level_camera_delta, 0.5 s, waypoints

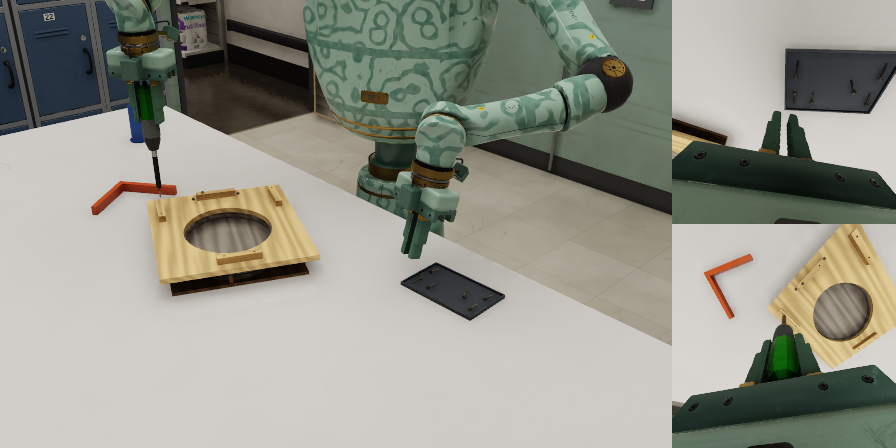R -343 410 1221, 1 100 0, 96 -1 -26, 30. L 128 579 1024, -20 97 -11, 52 1 -86, 10. Base. Camera 1402, 0 46 89, 100 0 0

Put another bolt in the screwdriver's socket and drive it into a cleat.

R499505501500500500485 L525517469514481479500 B500500500
